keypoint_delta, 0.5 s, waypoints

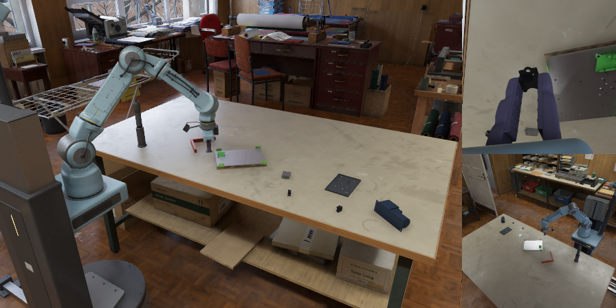R -109 668 1430, 0 100 0, -10 0 99, 18. Base. Camera 1543, -1 44 90, 100 2 0

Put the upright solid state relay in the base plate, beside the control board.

R559546591500500507502500492 B500500500
